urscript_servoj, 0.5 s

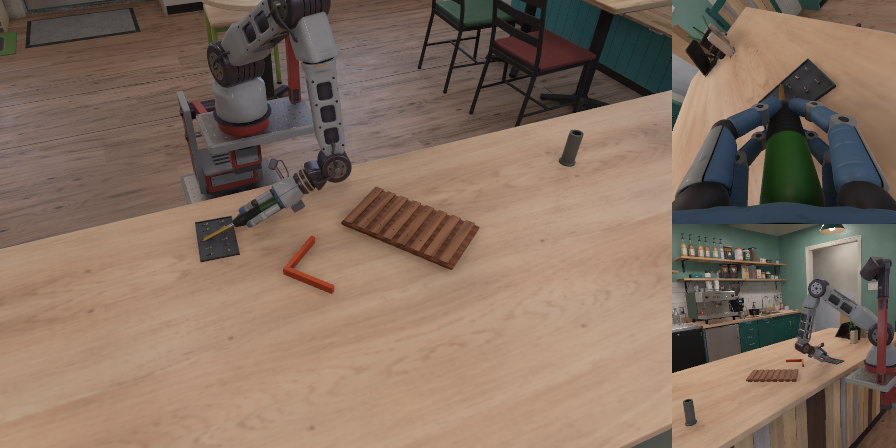R joints -15 47 120 -64 68 -63, 723 -101 58, -9 -88 -46, -74 37 -57, 6, tips 20 -10 145, 18 13 146, -18 12 145, -18 -11 146. Torso joints 355. Base. Camera 1757 -284 928, -70 28 -66, 38 93 0
servoj([-0.2661, 0.8276, 2.0936, -1.1122, 1.1829, -1.1044])
rq_move(242)
set_thumb([0.020, -0.010, 0.145])
set_index([0.018, 0.013, 0.146])
set_middle([-0.018, 0.012, 0.145])
set_ring([-0.018, -0.011, 0.146])
set_torso([0.355])
set_base([0.000, 0.000, 0.0000])

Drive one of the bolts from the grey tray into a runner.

servoj([-0.2628, 0.8207, 2.1023, -1.1176, 1.1689, -0.9535])
rq_move(255)
set_thumb([0.019, 0.003, 0.139])
set_index([0.018, -0.010, 0.135])
set_middle([-0.018, -0.006, 0.136])
set_ring([-0.018, 0.010, 0.135])
